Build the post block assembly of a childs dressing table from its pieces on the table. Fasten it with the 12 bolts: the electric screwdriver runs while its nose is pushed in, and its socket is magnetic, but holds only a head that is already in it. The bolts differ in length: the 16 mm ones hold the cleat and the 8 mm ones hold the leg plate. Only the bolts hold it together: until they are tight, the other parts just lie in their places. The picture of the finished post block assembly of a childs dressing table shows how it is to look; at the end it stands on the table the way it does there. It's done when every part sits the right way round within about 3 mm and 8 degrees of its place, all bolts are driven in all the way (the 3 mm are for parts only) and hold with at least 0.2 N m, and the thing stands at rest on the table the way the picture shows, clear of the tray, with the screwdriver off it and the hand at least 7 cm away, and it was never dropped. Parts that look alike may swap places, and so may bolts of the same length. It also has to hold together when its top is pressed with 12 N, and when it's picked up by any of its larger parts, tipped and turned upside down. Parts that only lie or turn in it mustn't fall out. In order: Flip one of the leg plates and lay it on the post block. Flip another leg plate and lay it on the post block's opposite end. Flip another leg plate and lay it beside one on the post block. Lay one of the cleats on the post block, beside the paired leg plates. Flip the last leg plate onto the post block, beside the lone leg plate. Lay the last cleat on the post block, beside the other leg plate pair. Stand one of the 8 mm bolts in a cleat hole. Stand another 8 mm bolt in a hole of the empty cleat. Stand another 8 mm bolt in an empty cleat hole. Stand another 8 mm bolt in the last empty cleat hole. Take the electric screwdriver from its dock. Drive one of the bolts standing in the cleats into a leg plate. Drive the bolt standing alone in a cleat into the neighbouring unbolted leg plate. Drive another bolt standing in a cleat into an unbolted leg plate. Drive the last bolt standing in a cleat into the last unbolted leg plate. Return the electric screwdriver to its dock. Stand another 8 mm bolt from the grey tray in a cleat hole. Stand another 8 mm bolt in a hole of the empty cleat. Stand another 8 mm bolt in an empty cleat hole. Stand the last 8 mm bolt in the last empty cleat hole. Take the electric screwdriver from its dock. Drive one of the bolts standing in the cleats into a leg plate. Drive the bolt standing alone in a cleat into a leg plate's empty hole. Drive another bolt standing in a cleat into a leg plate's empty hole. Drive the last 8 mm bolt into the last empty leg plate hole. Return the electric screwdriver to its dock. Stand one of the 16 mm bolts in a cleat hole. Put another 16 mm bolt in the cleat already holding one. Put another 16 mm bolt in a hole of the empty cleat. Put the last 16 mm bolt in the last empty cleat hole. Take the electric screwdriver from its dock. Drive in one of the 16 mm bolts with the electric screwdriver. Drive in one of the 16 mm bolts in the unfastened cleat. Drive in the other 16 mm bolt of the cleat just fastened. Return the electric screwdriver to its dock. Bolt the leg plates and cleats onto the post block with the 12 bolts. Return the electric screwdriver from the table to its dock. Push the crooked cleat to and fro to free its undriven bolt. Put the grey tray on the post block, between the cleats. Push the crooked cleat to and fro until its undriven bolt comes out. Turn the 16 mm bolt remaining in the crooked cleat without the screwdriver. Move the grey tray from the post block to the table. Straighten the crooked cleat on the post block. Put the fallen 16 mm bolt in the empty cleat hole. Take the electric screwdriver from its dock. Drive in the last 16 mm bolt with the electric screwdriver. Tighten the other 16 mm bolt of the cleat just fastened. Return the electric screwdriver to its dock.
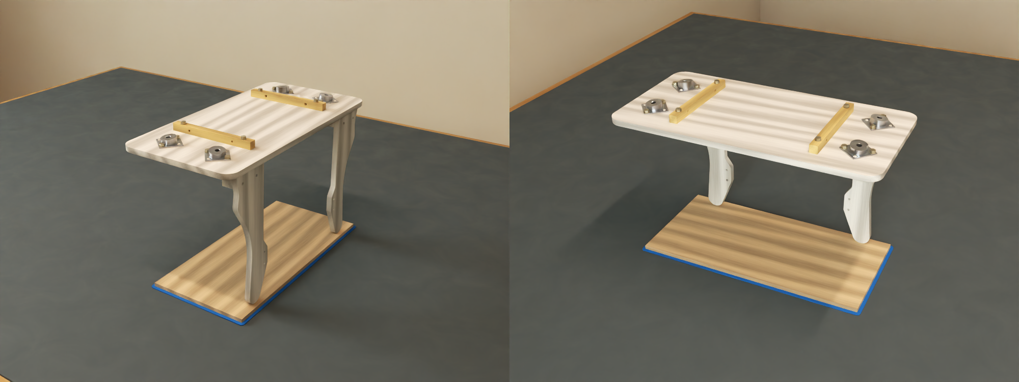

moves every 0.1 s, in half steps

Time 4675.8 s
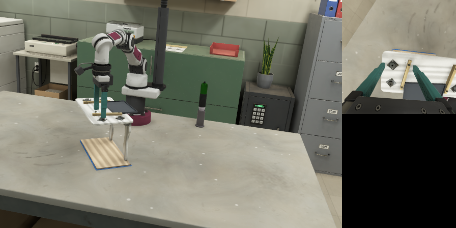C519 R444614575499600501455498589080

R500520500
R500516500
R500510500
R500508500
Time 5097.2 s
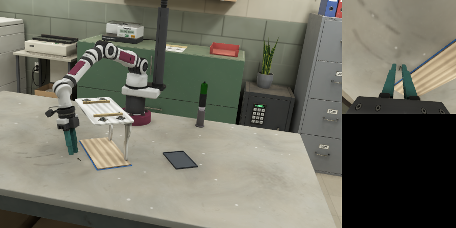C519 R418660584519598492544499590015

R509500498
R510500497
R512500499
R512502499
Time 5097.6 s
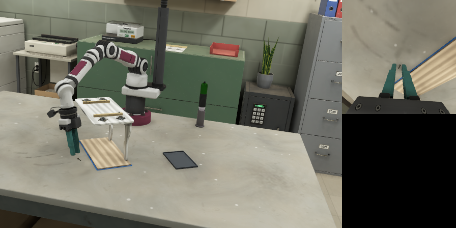C519 R420660583519598492544499590015

R513502498
R510500497
R507498500
R504500499
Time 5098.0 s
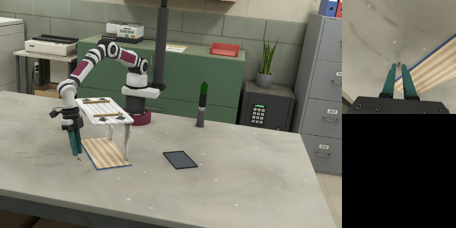C519 R422660583519598492544499590015

hold
R500500500501500502500
hold
R500500500
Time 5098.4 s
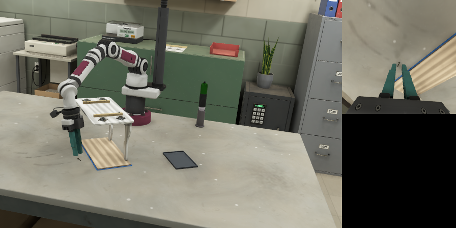C519 R422660583518598492544499590015

hold
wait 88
R500502500500502500496
R500504500499508498500
R501508502499516498500
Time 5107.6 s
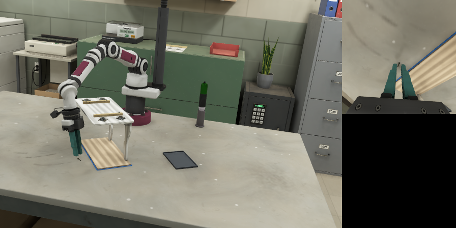C519 R422661583519598491547499589011

R501512502499522498500
R501514502499524498500
R500510500499522498500
R500506500500516500500
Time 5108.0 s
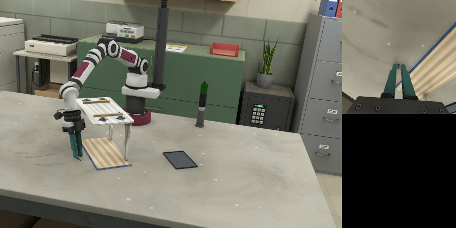C519 R423663583518598488560499580011

hold
hold
hold
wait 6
R499502498
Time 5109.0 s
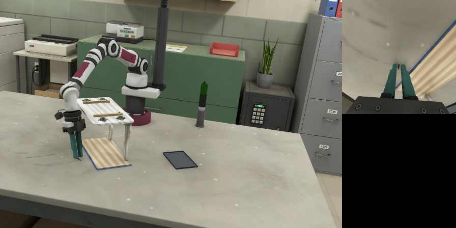C519 R423664583517598487563499578011

R499504498
R498506501
R498506501
R498506501
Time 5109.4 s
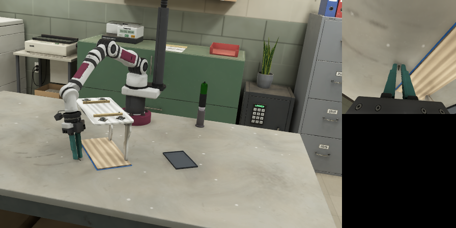C519 R422665583517598487563499578011

R498506501
R498506501
R500504500
R500504500
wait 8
R500502500
R500502500500500500489
hold
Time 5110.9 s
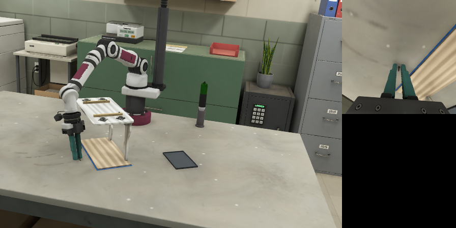C519 R422665583517598487563499578011

hold
hold
R500502500
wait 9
R500500500
R497498500
R496494501
R493488500
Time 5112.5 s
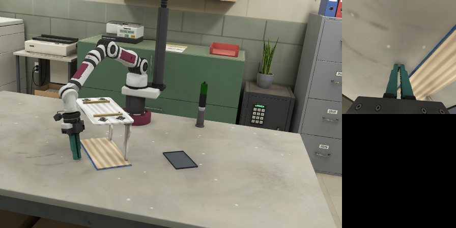C519 R422665583517598487563499578006

R493488500
R494490499
R497494500
hold
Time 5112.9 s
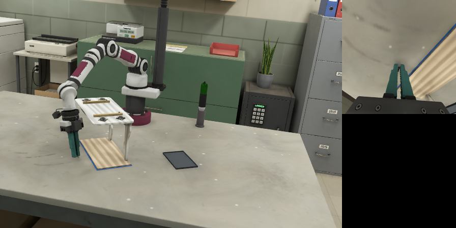C519 R420663583517598487563499578006

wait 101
R497498500
R494498502
R488496501
R481494502
